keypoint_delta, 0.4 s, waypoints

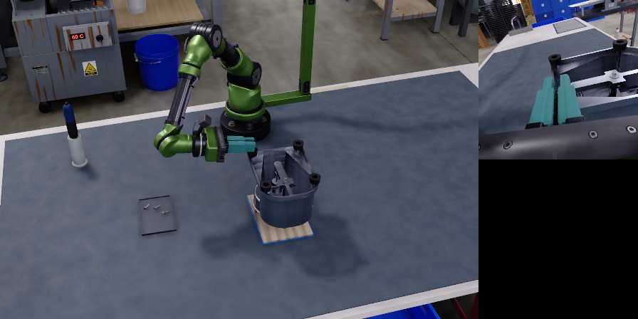R 13 984 1307, 98 15 15, 15 2 -99, 8. Camera 1209, -1 62 78, 100 2 0

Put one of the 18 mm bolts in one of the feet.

R500502500497500520503501480
